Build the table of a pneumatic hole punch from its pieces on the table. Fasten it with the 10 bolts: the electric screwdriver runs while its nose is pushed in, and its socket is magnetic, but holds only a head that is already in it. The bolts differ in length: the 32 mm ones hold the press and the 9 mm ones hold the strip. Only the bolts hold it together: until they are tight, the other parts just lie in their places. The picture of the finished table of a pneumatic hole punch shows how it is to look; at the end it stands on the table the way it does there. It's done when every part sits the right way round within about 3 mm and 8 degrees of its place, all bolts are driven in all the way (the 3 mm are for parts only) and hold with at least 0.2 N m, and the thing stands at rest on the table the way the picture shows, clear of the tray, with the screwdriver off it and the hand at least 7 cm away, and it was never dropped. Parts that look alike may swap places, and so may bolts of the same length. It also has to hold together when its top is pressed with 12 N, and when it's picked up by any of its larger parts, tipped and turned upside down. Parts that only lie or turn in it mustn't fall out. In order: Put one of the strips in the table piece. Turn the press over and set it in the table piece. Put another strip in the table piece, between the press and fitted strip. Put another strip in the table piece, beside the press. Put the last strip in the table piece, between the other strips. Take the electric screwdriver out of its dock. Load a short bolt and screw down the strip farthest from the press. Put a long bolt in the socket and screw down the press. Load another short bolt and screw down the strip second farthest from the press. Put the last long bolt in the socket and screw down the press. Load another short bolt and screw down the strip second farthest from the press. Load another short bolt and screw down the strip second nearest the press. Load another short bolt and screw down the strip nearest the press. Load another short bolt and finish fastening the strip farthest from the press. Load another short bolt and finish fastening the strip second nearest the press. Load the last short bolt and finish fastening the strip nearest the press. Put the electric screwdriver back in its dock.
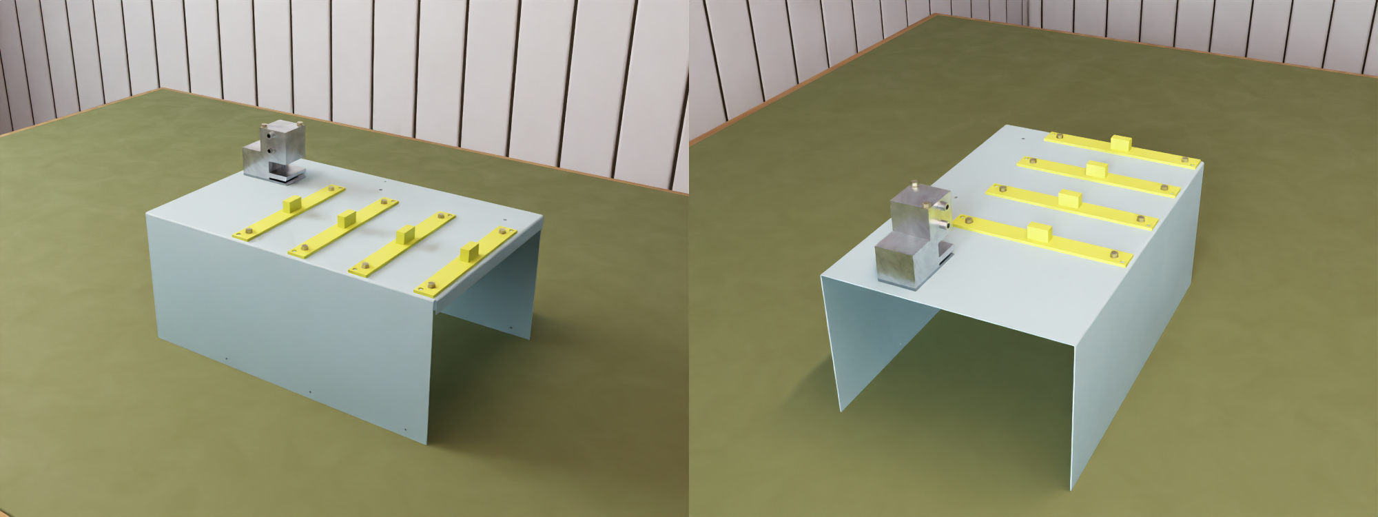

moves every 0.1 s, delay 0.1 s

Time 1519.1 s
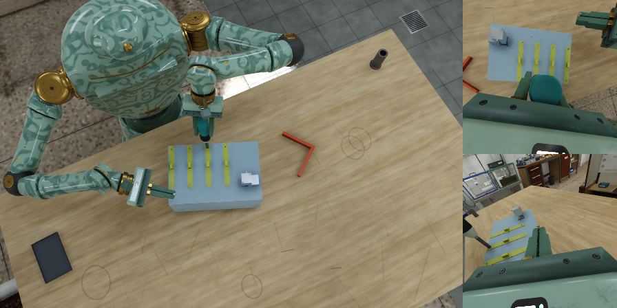C572 R454786313594529484483500401002e333788325 L477771358497588453400501508033e541744415

L499502501
hold
L499503500
hold
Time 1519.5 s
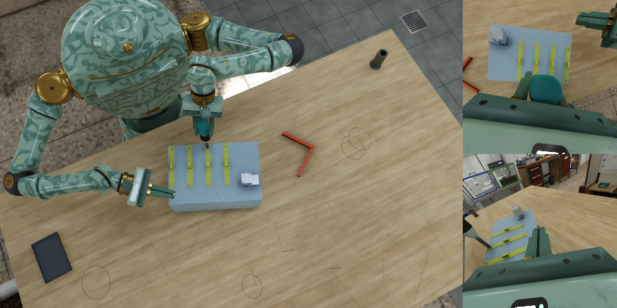C572 R454786313594529484483500401002e333788325 L477771358497588453400501508033e541743415

hold
hold
hold
L499503500
hold
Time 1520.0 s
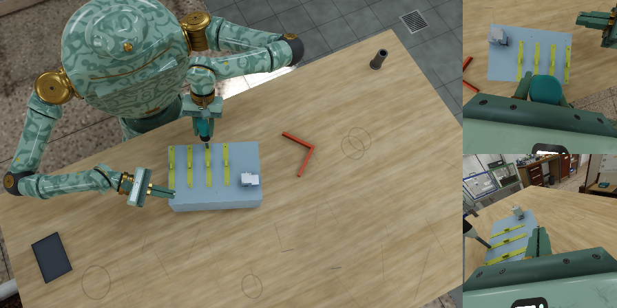C572 R454786313594529484483500401002e333788325 L477772358497588453400501508033e541743414

hold
hold
hold
hold
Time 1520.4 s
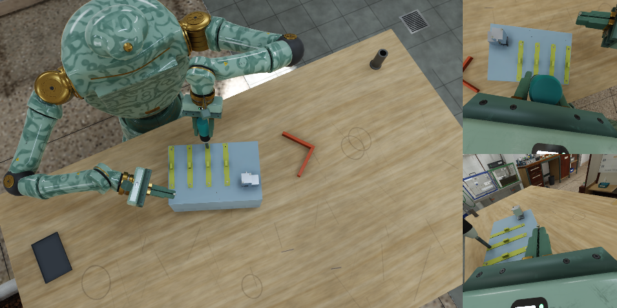C572 R455786313594529484483500401002e333788325 L477772358497589454400501508033e541743414

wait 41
L500501501
L500498501
L499493499
L496486496
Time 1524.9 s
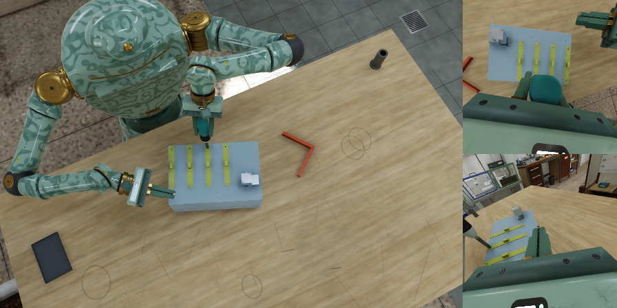C572 R454786313594529484483500401002e333788325 L477771358497588453400501508033e541743415

L492477489
L489471480e485485481
L486470472
L483472466
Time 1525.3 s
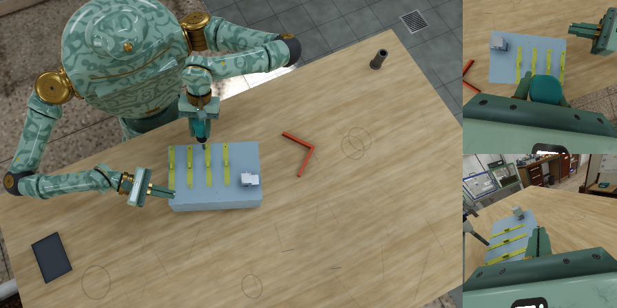C572 R455786313594529484483500401002e333788325 L475763353497589454400501508033e537738410

L482473463
L482472462
L482471462
L483471462
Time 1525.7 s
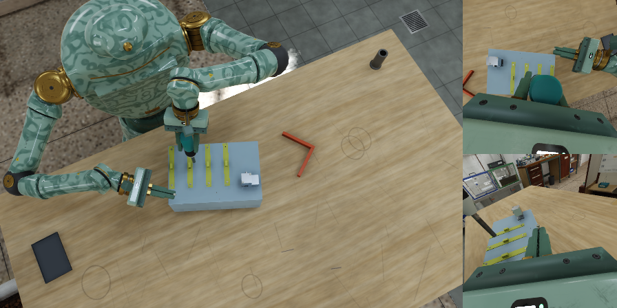C572 R455786313594529484483500401002e333788325 L466750335497589455400501508033e522729395

L483474462e465492475
L484480464
L485488468
L488493475
